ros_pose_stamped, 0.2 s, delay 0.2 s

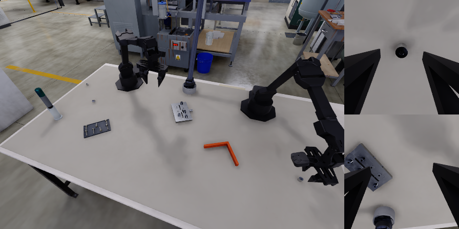R 336 -111 258, 1 -4 -100, -5 -100 4, 66. L 486 648 51, 0 0 -100, 97 26 0, 45. Camera 967 231 738, -66 -25 -71, -34 94 -2
right_pose: {position: {x: 0.3365, y: -0.1108, z: 0.2579}, orientation: {x: 0.999, y: -0.027, z: 0.005, w: 0.022}}
right_gripper: {position: 0.0660}
left_pose: {position: {x: 0.4863, y: 0.6480, z: 0.0514}, orientation: {x: -0.609, y: -0.793, z: 0.000, w: 0.002}}
left_gripper: {position: 0.0451}

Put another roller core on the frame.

right_pose: {position: {x: 0.3367, y: -0.1109, z: 0.2581}, orientation: {x: 0.999, y: -0.027, z: 0.006, w: 0.022}}
left_pose: {position: {x: 0.4871, y: 0.6483, z: 0.0445}, orientation: {x: -0.607, y: -0.794, z: -0.001, w: 0.002}}
left_gripper: {position: 0.0301}
